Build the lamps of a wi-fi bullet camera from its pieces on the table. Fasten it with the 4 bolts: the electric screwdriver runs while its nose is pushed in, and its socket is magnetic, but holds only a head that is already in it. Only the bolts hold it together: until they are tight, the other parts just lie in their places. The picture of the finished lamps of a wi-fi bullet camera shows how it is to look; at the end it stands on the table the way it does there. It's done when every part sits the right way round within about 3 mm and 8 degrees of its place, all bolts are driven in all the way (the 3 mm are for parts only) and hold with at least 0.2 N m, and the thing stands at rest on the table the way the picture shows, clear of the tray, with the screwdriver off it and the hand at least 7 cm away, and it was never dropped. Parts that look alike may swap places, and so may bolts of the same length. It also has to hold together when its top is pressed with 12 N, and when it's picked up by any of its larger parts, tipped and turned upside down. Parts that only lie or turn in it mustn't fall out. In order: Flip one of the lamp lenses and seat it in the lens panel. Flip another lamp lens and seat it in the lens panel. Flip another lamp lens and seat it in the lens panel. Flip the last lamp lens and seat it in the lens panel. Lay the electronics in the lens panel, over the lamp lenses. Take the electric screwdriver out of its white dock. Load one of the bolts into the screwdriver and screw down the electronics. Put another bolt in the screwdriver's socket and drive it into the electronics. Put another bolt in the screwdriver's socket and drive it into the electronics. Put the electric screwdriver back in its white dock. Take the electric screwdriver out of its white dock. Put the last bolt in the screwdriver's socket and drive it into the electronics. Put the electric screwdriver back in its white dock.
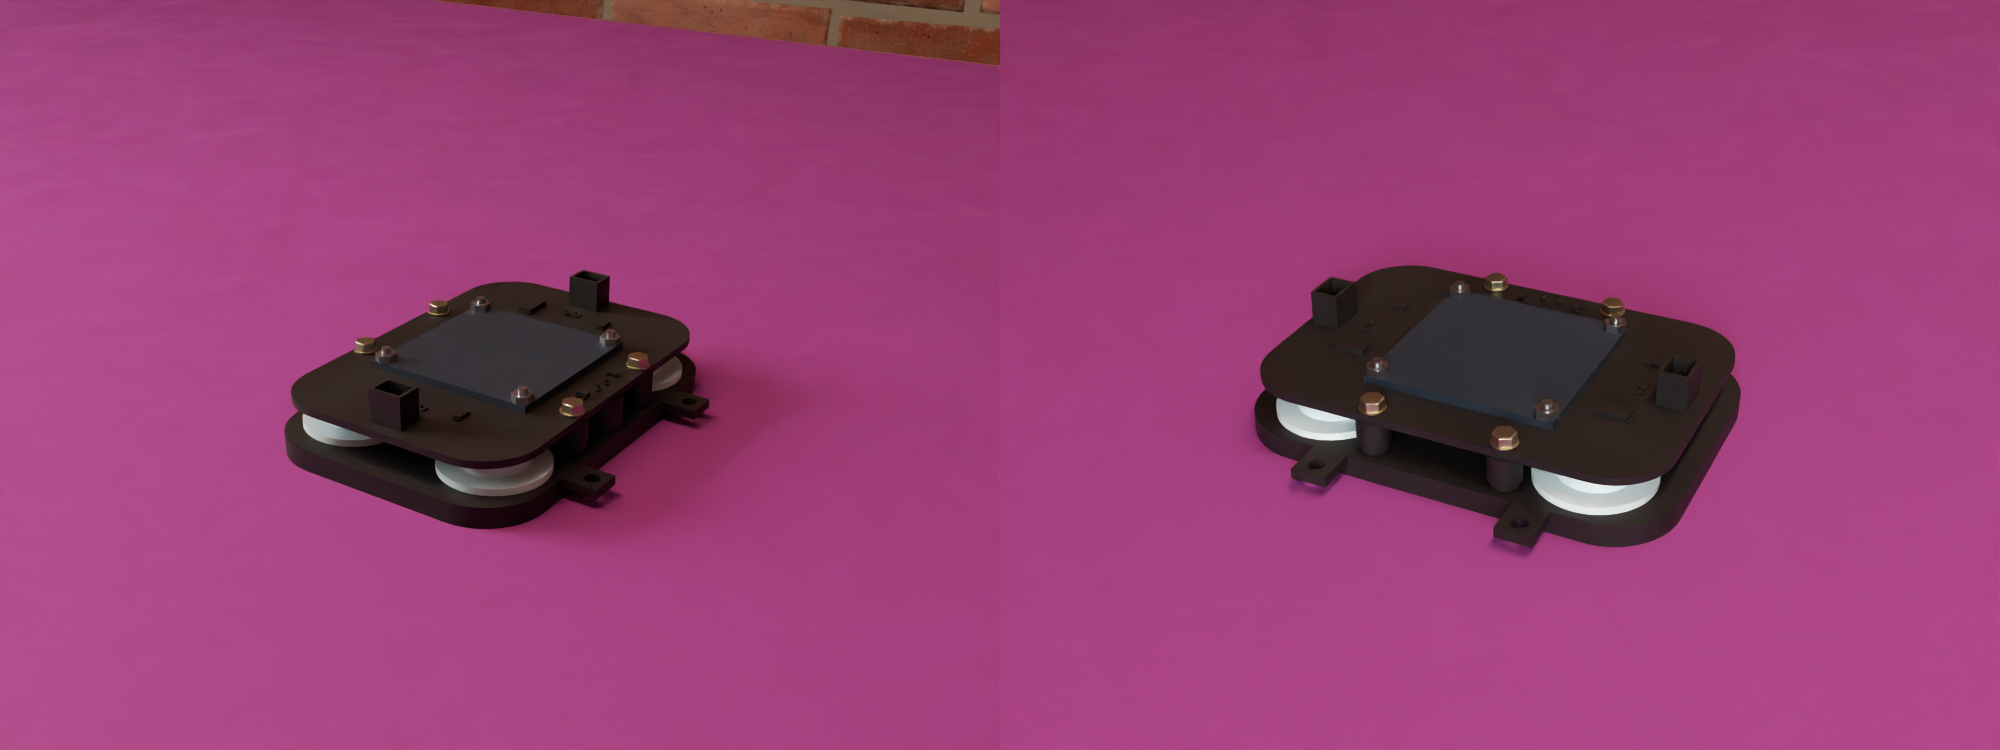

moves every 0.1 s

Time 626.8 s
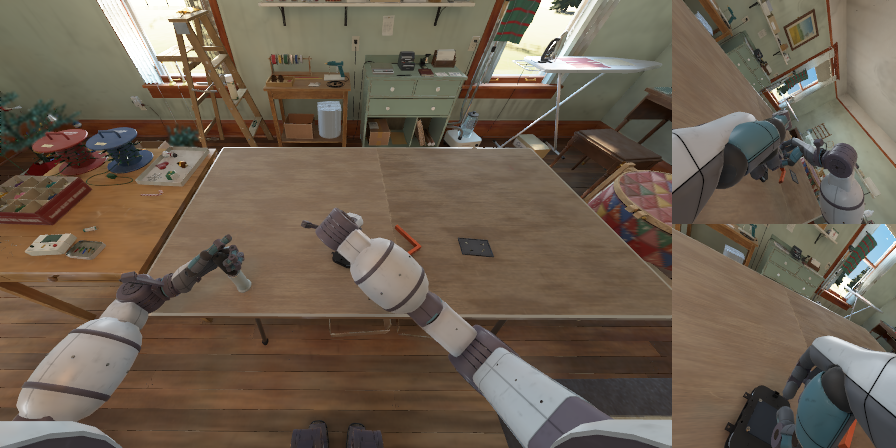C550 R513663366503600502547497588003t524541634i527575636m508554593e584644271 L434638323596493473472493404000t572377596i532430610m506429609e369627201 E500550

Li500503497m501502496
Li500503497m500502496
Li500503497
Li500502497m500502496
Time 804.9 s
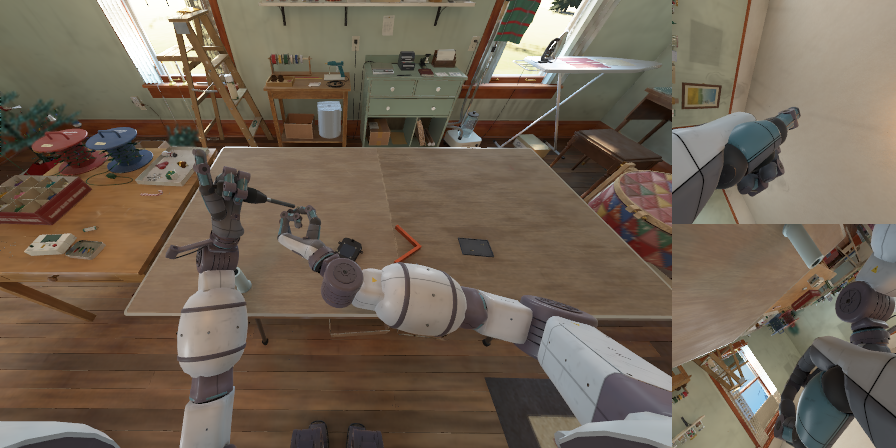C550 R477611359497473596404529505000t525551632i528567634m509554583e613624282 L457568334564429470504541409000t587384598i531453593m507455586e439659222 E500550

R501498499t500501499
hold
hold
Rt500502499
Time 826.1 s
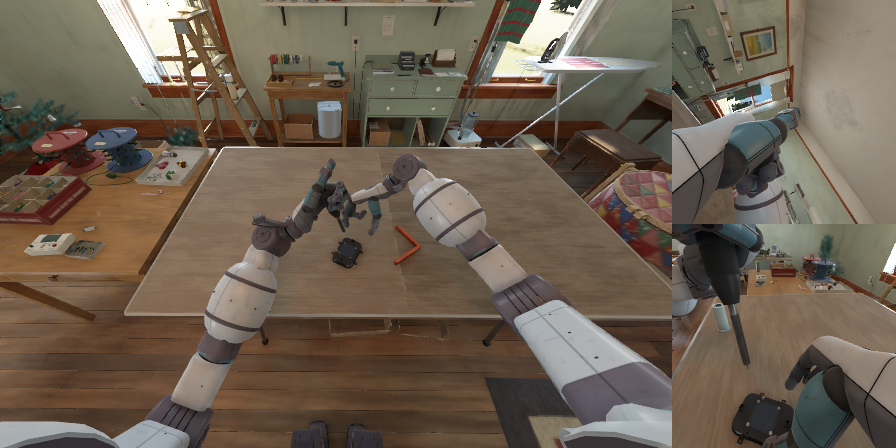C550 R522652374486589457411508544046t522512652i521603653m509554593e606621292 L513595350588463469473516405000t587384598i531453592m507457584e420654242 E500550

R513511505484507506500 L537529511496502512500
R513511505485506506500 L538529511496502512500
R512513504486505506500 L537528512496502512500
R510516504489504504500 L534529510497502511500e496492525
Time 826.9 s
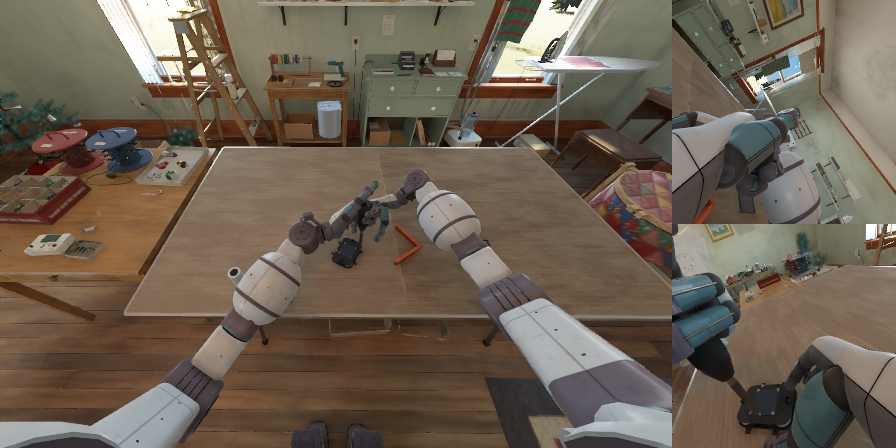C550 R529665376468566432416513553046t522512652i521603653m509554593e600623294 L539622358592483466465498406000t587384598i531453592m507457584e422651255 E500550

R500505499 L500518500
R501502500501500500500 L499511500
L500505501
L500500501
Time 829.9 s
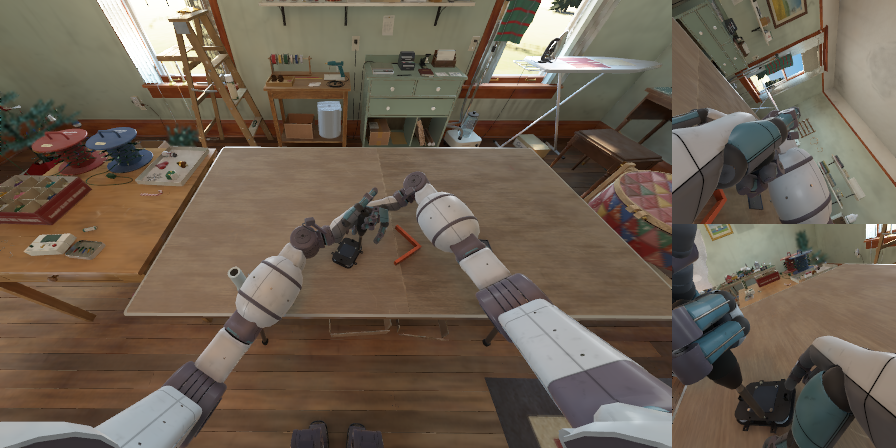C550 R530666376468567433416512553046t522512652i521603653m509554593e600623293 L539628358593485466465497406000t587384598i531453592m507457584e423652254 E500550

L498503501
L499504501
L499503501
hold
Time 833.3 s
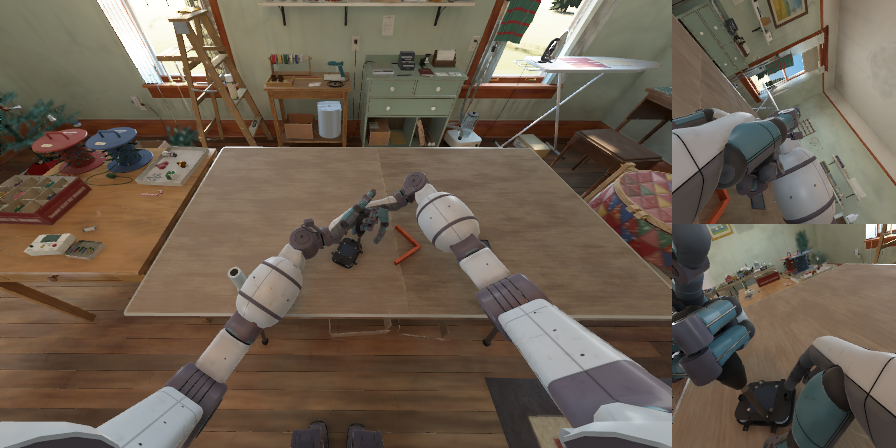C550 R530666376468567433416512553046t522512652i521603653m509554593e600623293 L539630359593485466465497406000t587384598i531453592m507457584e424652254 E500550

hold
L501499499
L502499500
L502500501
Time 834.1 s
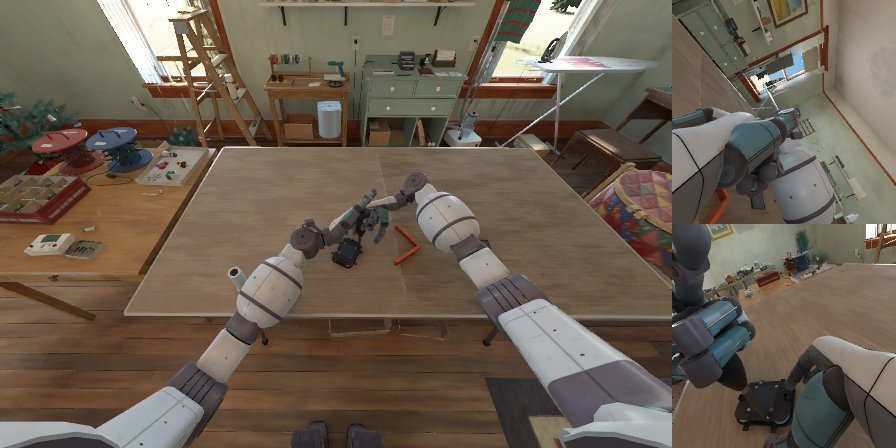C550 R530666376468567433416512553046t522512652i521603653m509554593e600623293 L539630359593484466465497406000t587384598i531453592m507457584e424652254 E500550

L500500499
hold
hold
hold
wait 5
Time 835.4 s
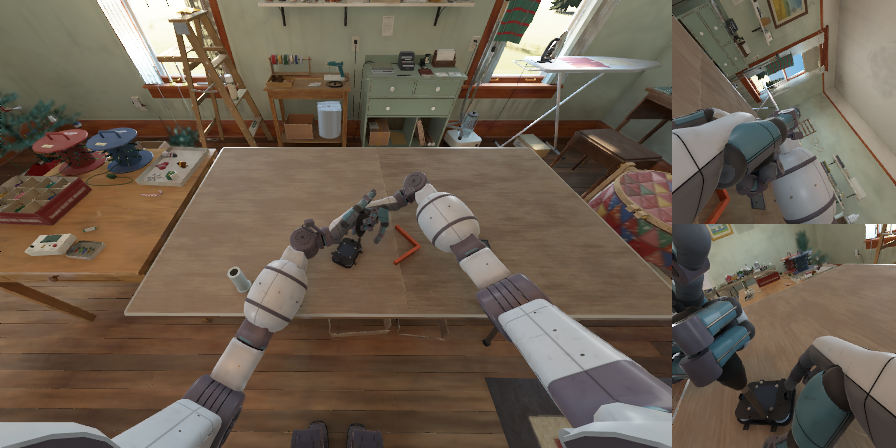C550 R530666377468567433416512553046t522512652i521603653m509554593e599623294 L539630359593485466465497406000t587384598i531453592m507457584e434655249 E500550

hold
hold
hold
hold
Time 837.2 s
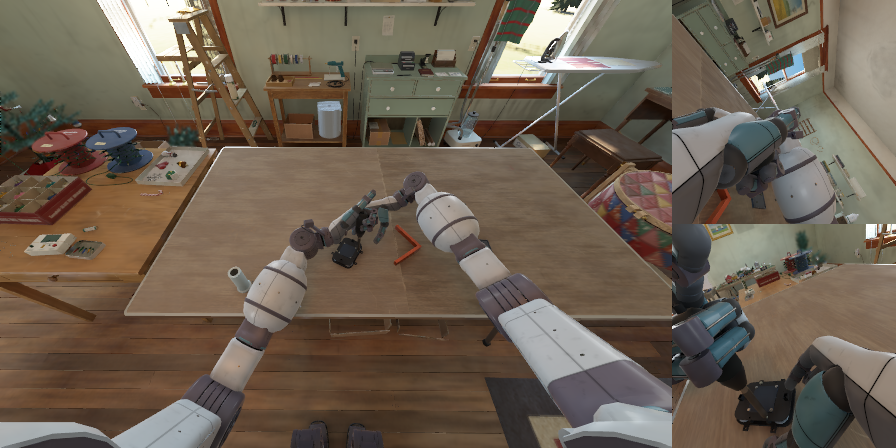C550 R530666376468567433416512553046t522512652i521603653m509554593e600623294 L538630359593485466465497406000t587384598i531453592m507457584e434655249 E500550

L500499499
L501500499
hold
L501499500
L501499501
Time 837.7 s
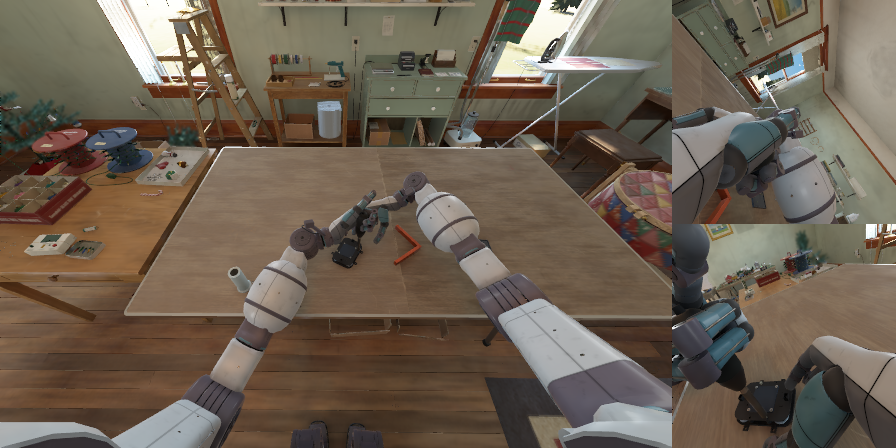C550 R530666376468567433416512553046t522512652i521603653m509554593e600623294 L539630359593485466465497406000t587384598i531453592m507457583e434655249 E500550

L500499502
hold
L499500500
L498500499
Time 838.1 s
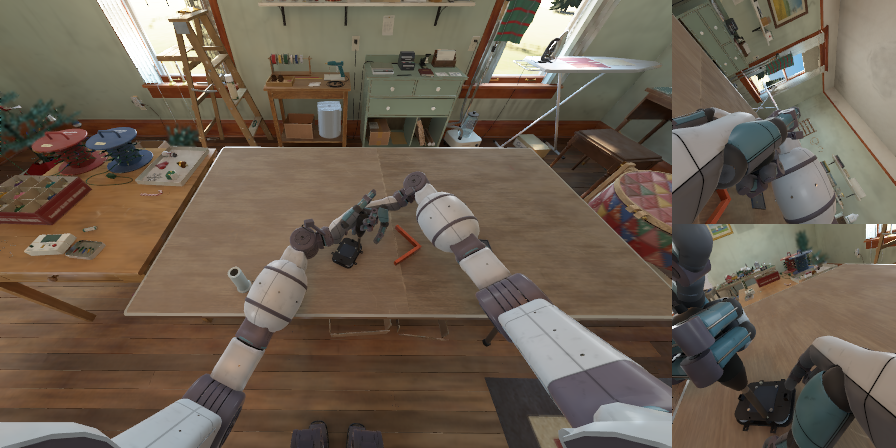C550 R530666376468567433416512553046t522512652i521603653m509554593e600623293 L539630359593485466465497406000t587384598i531453592m507457584e435655249 E500550

L499499498
hold
L501500499
L501500500
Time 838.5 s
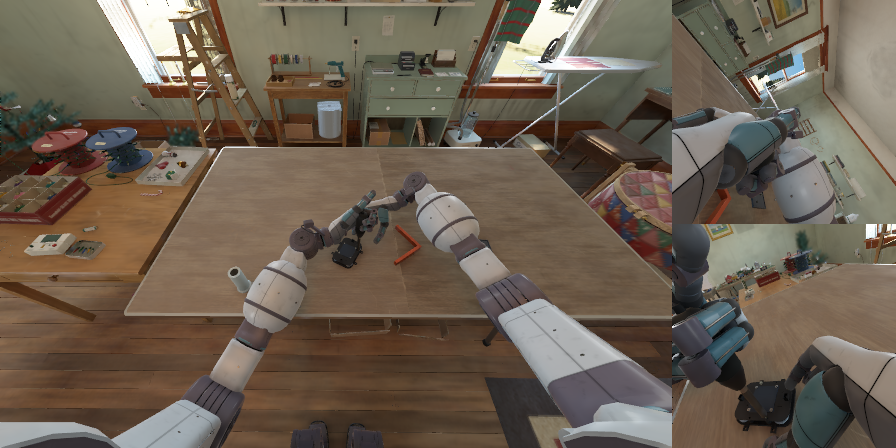C550 R530666376468567433416512553046t522512652i521603653m509554593e600623294 L538630359593485466465497406000t587384598i531453592m507457583e434655249 E500550

hold
hold
hold
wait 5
Le518503494
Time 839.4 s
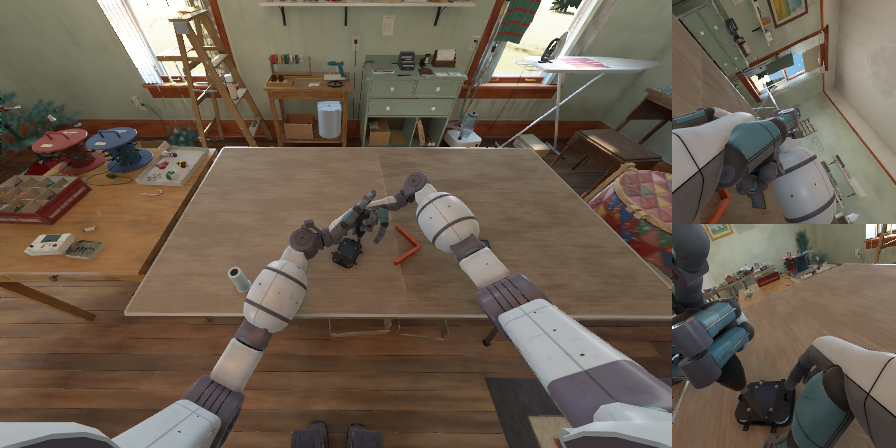C550 R530666376468567433416512553046t522512652i521603653m509554593e600623294 L539630359593485466465497406000t587384598i531453592m507457583e434655249 E500550

hold
L501499500
hold
hold
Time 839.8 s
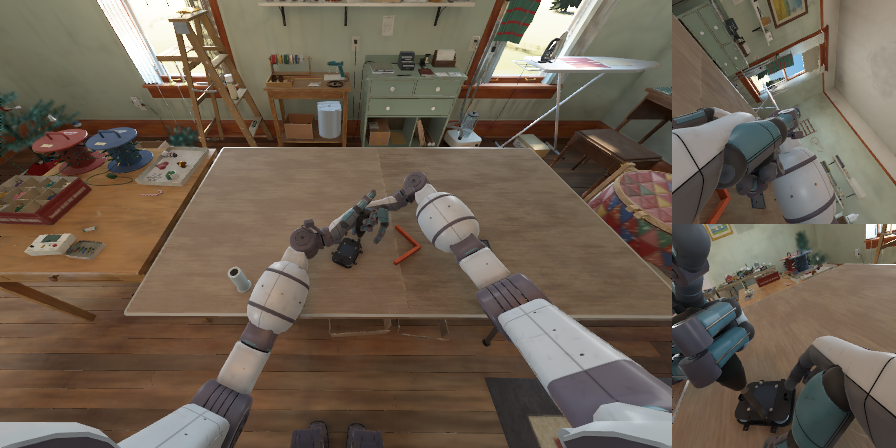C550 R530667376468567433416512553046t522512652i521603653m509554593e600623294 L539630359593485466465497406000t587384598i531453592m507457583e439656247 E500550

hold
hold
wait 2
L500500500
hold
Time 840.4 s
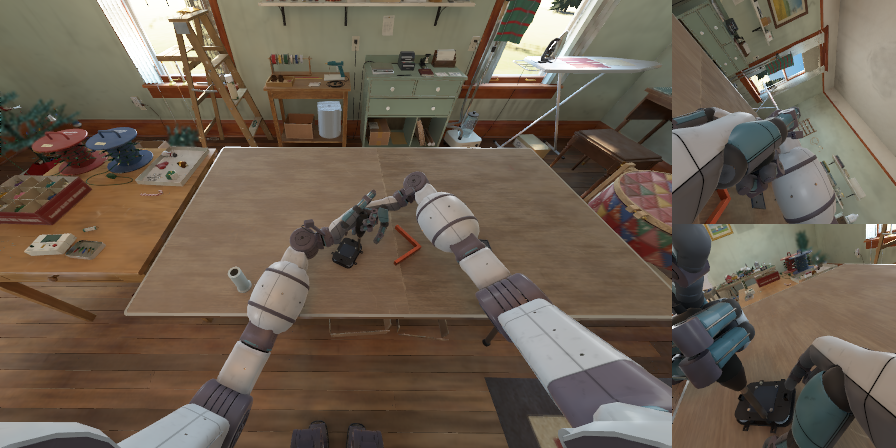C550 R530667377468567433416512553046t522512652i521603653m509554593e600623294 L539631359593485466465497406000t587384598i531453592m507457583e439656247 E500550

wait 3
L500500501
hold
L500499500
L500499499
hold
L501500499
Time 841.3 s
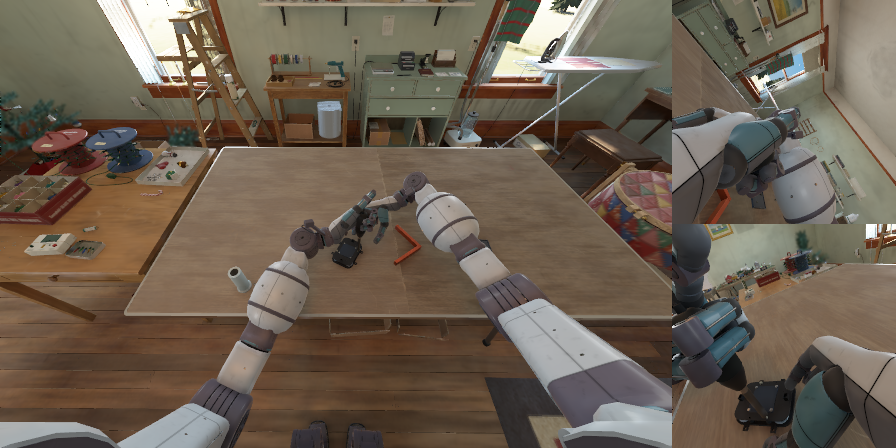C550 R530667376468567433416512553046t522512652i521603653m509554593e600623294 L539630359593485466465497406000t587384598i531453592m507457583e439656247 E500550

L501500500
hold
L500499501
L500499501
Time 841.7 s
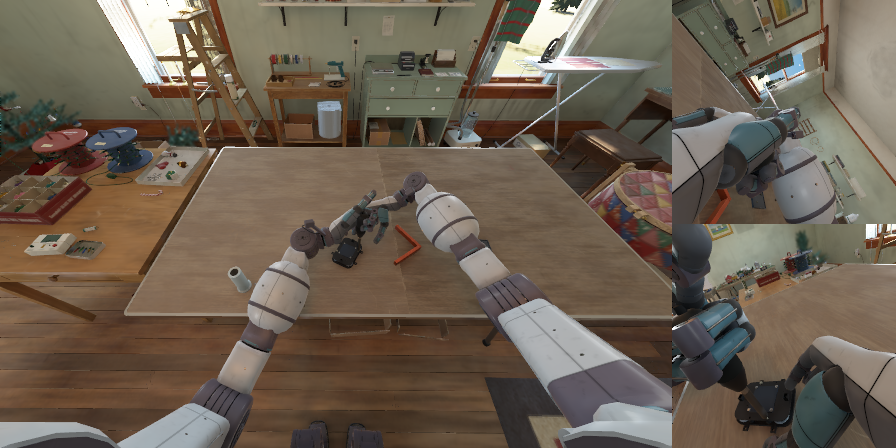C550 R530667376468567433416512553046t522512652i521603653m509554593e600623294 L539631359593485466465497406000t587384598i531453592m507457583e439656247 E500550

L499499501
L499500500
L499500499
L499500498
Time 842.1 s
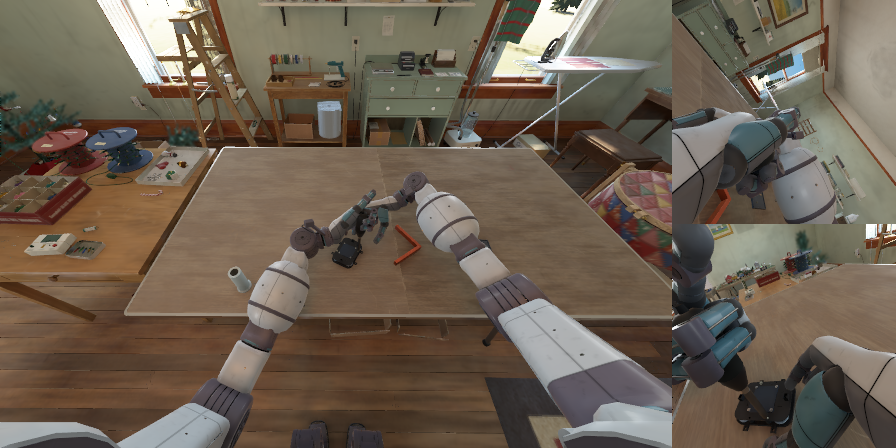C550 R530667377468567433416512553046t522512652i521603653m509554593e600623294 L539631359593484466465497406000t587384598i531453592m507457583e439656247 E500550

L500499498
L502499499
L502500500
L501500501
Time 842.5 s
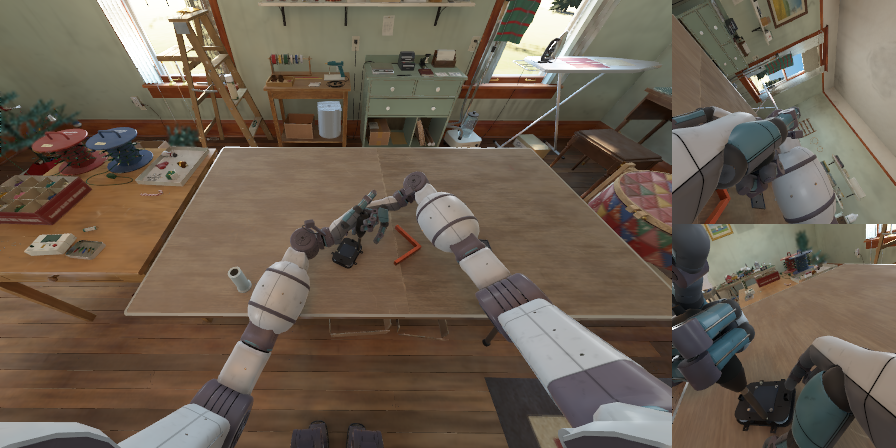C550 R530667377468567433416512553046t522512652i521603653m509554593e600623294 L539631359593485466465497406000t587384598i531454592m507457583e439656247 E500550

L500500501
L499500500
hold
hold
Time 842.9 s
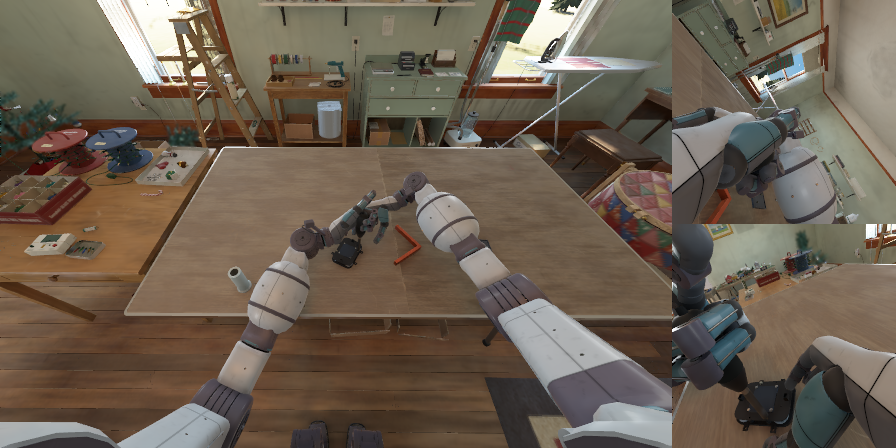C550 R530667376468567433416512553046t522512652i521603653m509554593e600623294 L539631359593484466465497406000t587384598i531454592m507457583e439656247 E500550

L500499500
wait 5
Le507502497
hold
hold
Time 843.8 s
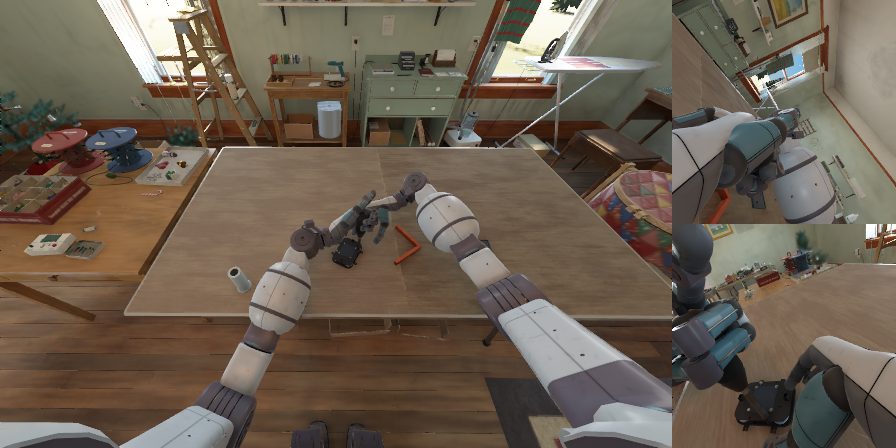C550 R530667376468567433416513553046t522512652i521603653m509554593e600623293 L539631359593484466465497406000t587384598i531454592m507457583e442656246 E500550

R500499500
hold
hold
hold
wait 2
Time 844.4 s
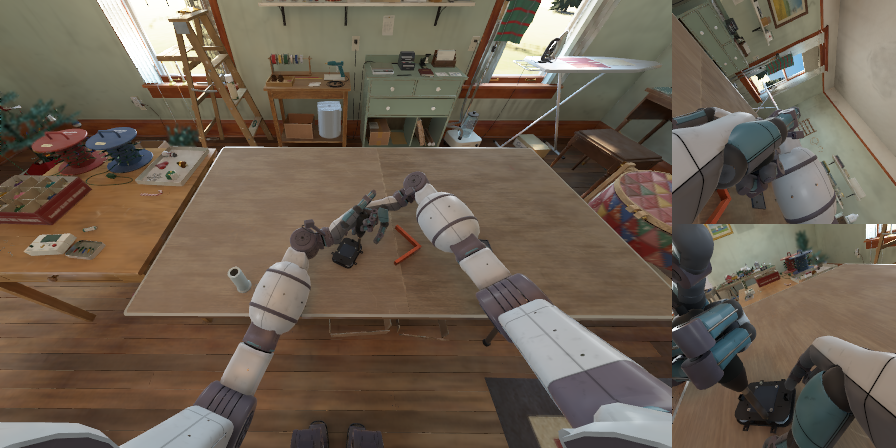C550 R530666376468567433416512553046t522512652i521603653m509554593e600623293 L539631359593484466465497406000t587384598i531454592m507457583e441656246 E500550

hold
L499500499
hold
hold
L500499500
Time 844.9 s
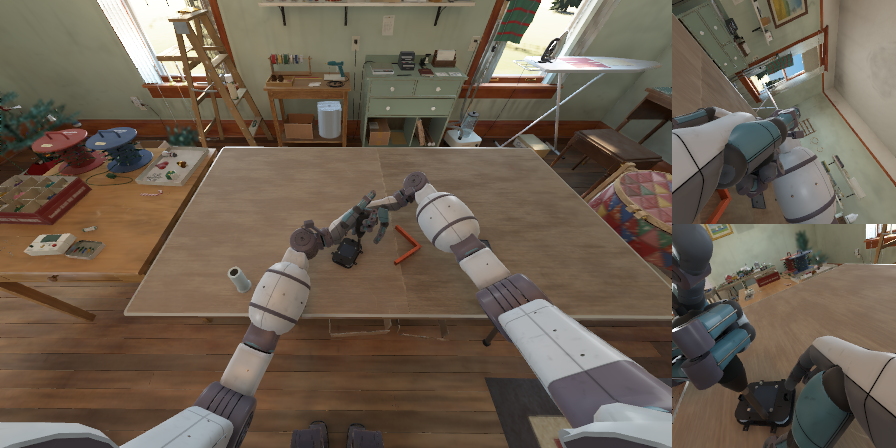C550 R530666376468567433416512553046t522512652i521603653m509554593e600623293 L539631359593484466465497406000t587384598i531454592m507457583e441656246 E500550

hold
hold
L500500499
L501500500
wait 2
L499500500
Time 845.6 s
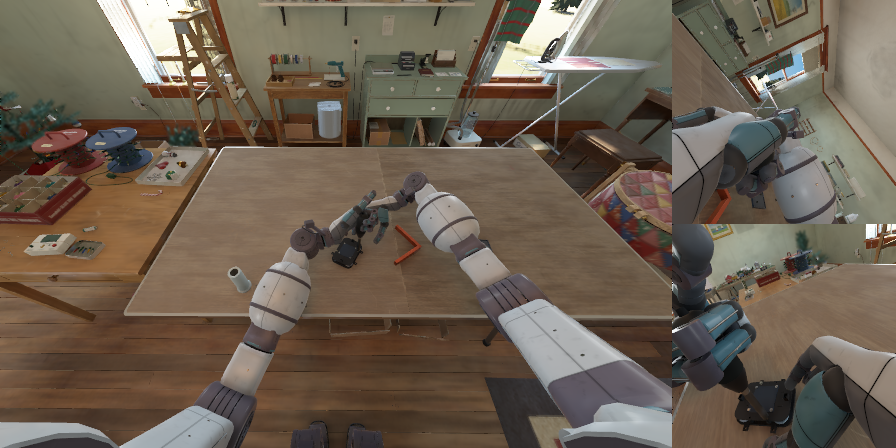C550 R530666376468567433416512553046t522512652i521603653m509554593e600623293 L539631359593484466465497406000t587384598i531454592m507457583e441656246 E500550

hold
L499499500
L499499499
hold
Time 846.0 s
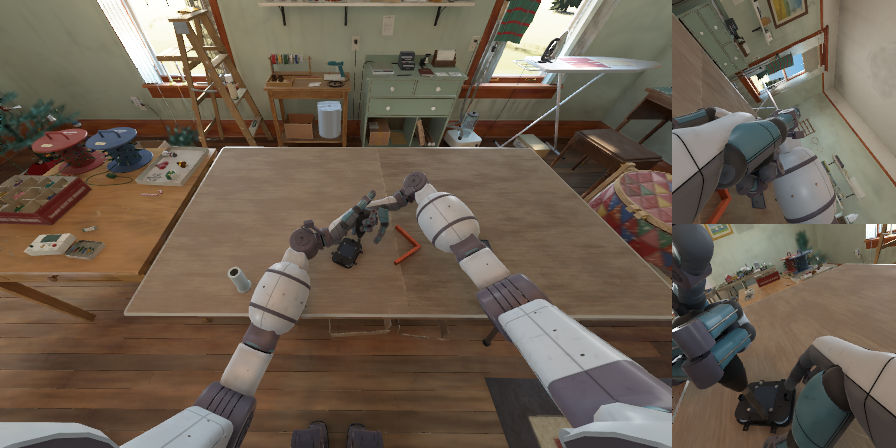C550 R530666376468567433416512553046t522512652i521603653m509554593e600623293 L538631359593484466465497406000t587384598i531454592m507457583e441656246 E500550

L500500499
L501500499
L502500500
hold
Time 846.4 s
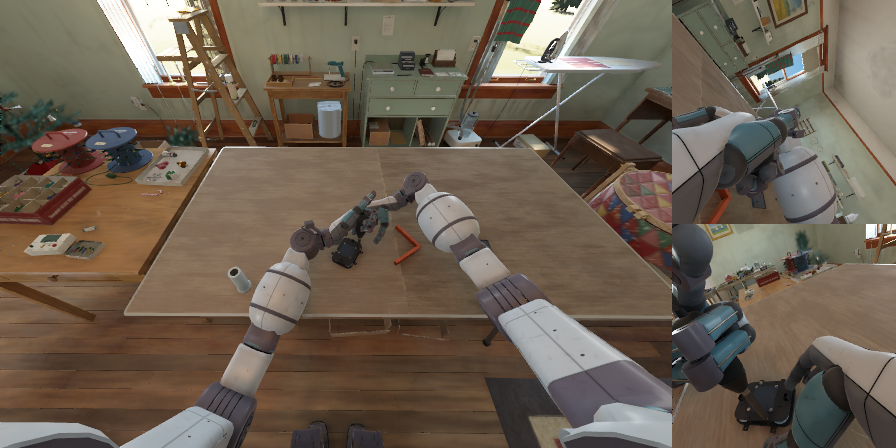C550 R530666376468567433416512553046t522512652i521603653m509554593e600623293 L539631359593484466465497406000t587384598i531454592m507457583e442656246 E500550

L500499501
L499500501m500499495
L498500501
hold
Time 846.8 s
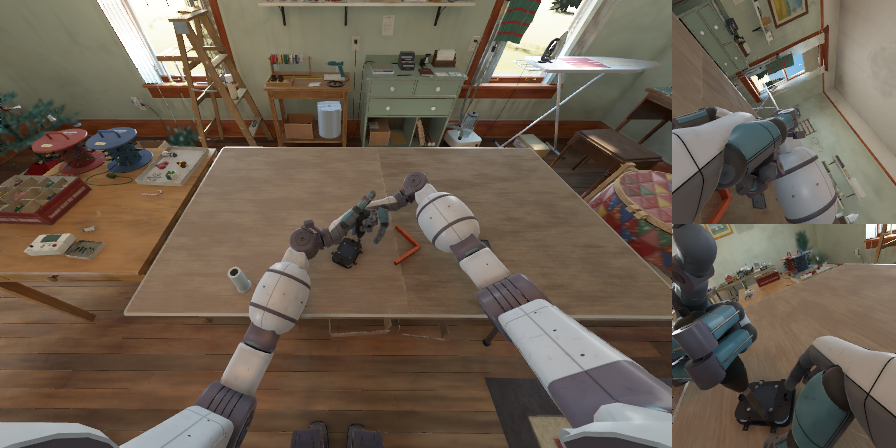C550 R530666376468567433416512553046t522512652i521603653m509554593e600623293 L538631359593484466465497406000t587384598i531454592m507457583e441656246 E500550

L500499499
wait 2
Li500500495
L500500500
hold
Lm500498494
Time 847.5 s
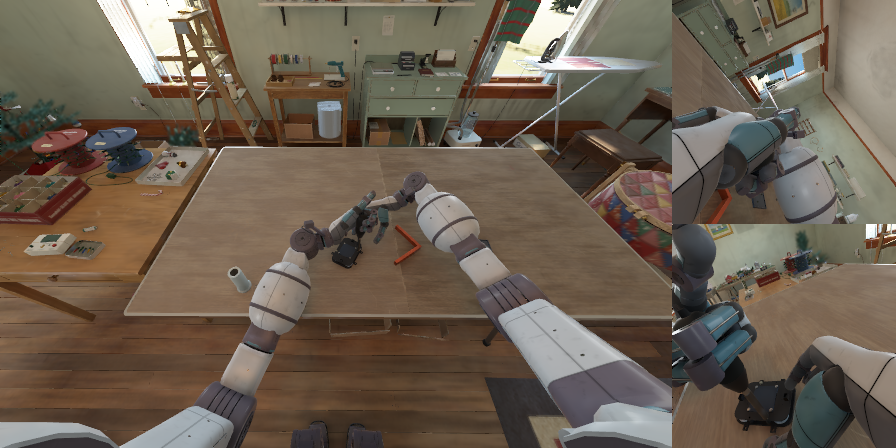C550 R530666376468567433416512553046t522512652i521603653m509554593e600623293 L539631359593484466465497406000t587384598i531454592m507457583e442656246 E500550

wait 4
L500500500
L500502500e495499501
L500503500e490498503
L499504500e488498504
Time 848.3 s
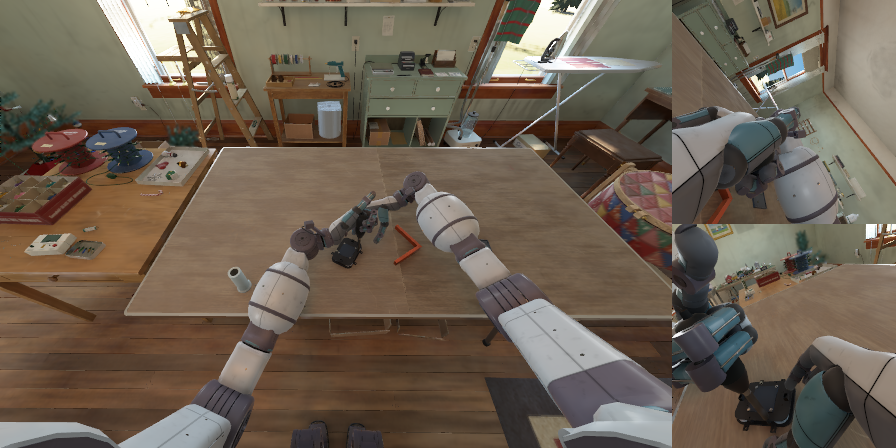C550 R530666377468567433416512553046t522512652i521603653m509554593e600623294 L539632359593485466465498406000t587384598i531454592m507457583e440656247 E500550

L499506499e488498503
L499507500e489499503
L500507501e490498503
L500508500e490499502
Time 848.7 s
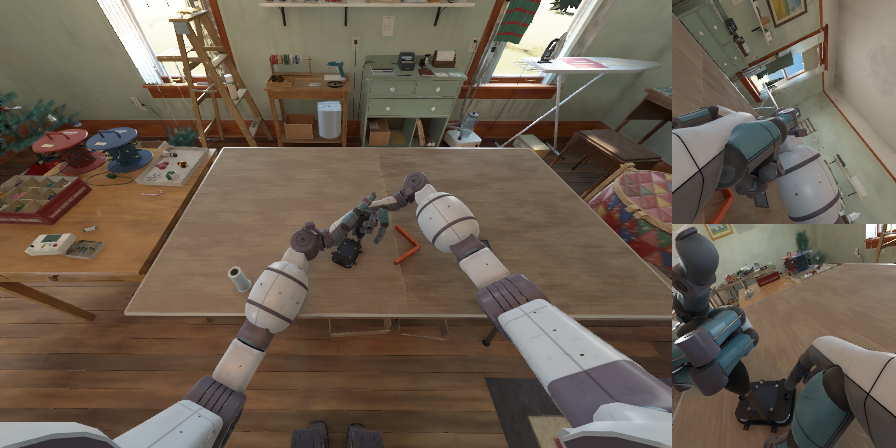C550 R530667377468567433416512553046t522512652i521603653m509554593e600623294 L539633359593486466465498406000t587384598i531454592m507457583e435655249 E500550

L499508501e491498502
L499509501e492499502
Le492499501
L498509501e493499501
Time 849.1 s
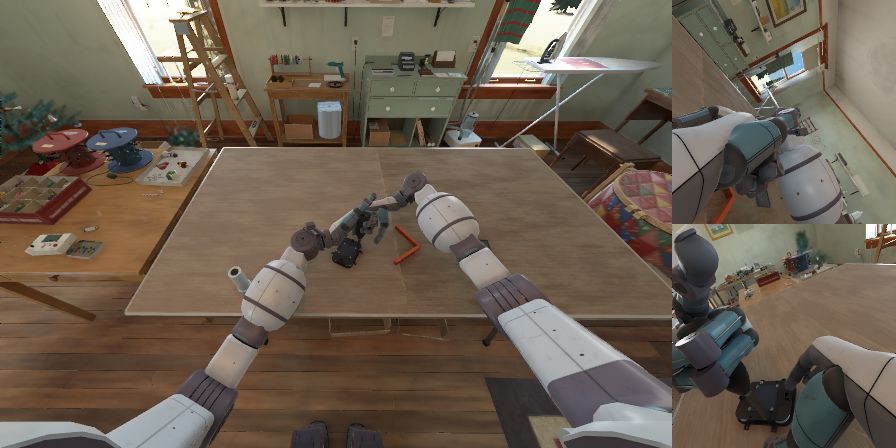C550 R530667377468567433416512553046t522512652i521603653m509554593e600623294 L539634359593487466465498406000t587384598i531454592m507457583e430654252 E500550

Lm500499494e494499500
Le495499500
L498509501
Le502502496
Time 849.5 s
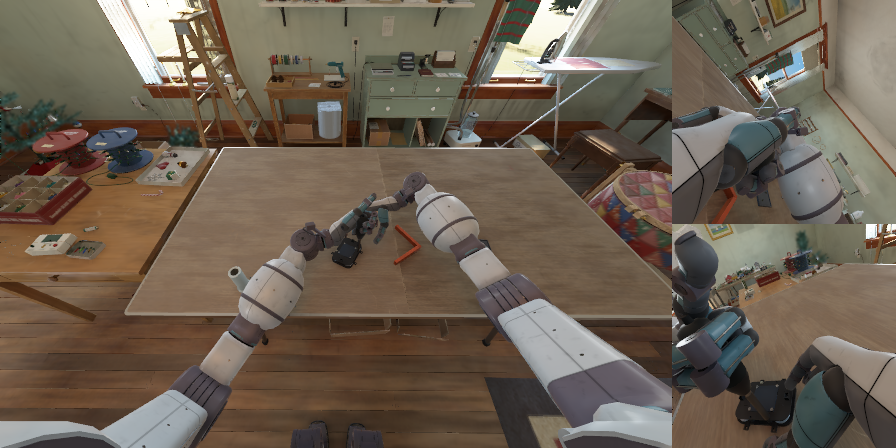C550 R530667377468567433416512553046t522512652i521603653m509554593e600623294 L539634359593488466465498406000t587384598i531454592m507457583e426653253 E500550

Le501502497
L498509502e498500499
L498509502
hold
